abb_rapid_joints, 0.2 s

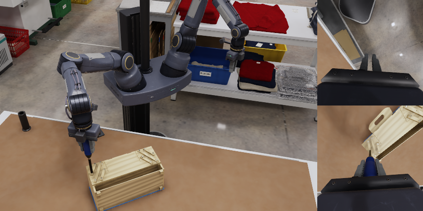R joints 63 50 69 56 -66 94 32, 481 -564 302, 0 0 -100, 71 71 0, 30. L joints -8 3 -23 116 -21 58 11, 344 329 313, 0 -1 -100, -26 97 -1, 11. Torso joints 593. Base. Camera 1339 -799 1186, -66 43 -62, 54 84 2
T_ROB_R: MoveAbsJ [63.1,50.1,69.4,56.3,-66.0,93.5,31.8], vmax, fine, tool0;
T_ROB_R: g_MoveTo 29.7;
T_ROB_L: MoveAbsJ [-7.9,3.1,-22.8,116.0,-21.2,57.8,11.2], vmax, fine, tool0;
T_ROB_L: g_MoveTo 11.1;
Set_torso [592.6];
Set_base [0.0,0.0,0.0];

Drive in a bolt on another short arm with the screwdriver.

T_ROB_R: MoveAbsJ [62.8,49.0,67.2,56.5,-63.8,92.4,57.9], vmax, fine, tool0;
T_ROB_R: g_MoveTo 0.4;
T_ROB_L: MoveAbsJ [-8.0,3.1,-22.8,116.0,-21.2,57.8,11.2], vmax, fine, tool0;
